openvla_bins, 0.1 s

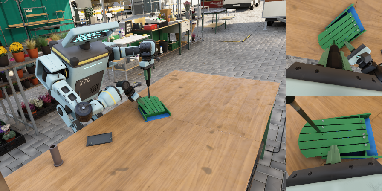R -3 52 1484, 63 56 54, 42 35 -84, 0. L 33 -128 1473, 7 91 40, -58 37 -73, 32. Base. Camera 1484, -9 -91 -41

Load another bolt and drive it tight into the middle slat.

129 130 129 128 128 128 0 129 129 129 128 128 128 0 128 128 128
